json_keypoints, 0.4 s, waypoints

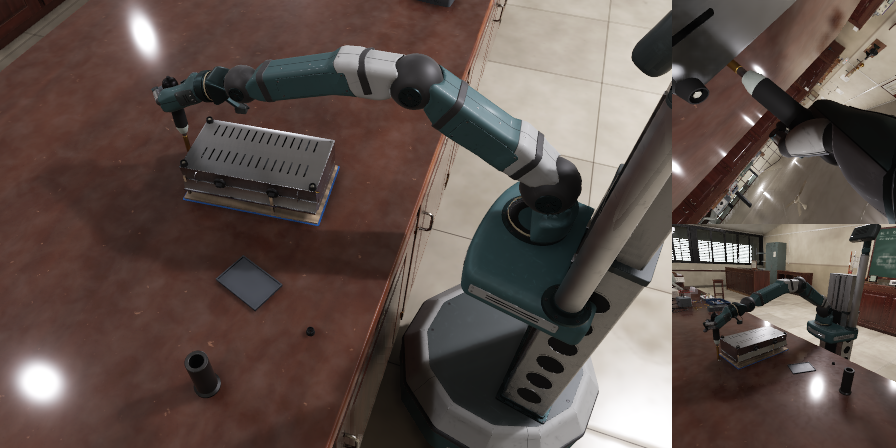R 896 195 182, 90 -38 -20, 35 92 -17, 0, tips 36 65 101, 20 36 71, 6 35 70. Base. Camera 13 847 944, 34 -53 -78, -84 -53 -1
{"arm": {"points": [787.3, 239.9, 206.4, 892.4, 185.6, 183.8, 899.3, 204.1, 180.5], "thumb": [36.3, 65.4, 101.5], "index": [19.8, 35.6, 71.5], "middle": [5.6, 35.3, 70.1]}, "base": [0.0, 0.0, 0.000]}

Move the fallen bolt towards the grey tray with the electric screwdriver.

{"arm": {"points": [786.8, 240.0, 207.9, 891.8, 186.0, 184.5, 898.7, 204.5, 181.3], "thumb": [33.2, 74.9, 95.4], "index": [21.8, 43.6, 53.5], "middle": [6.2, 45.3, 53.0]}, "base": [0.1, 0.0, 0.000]}
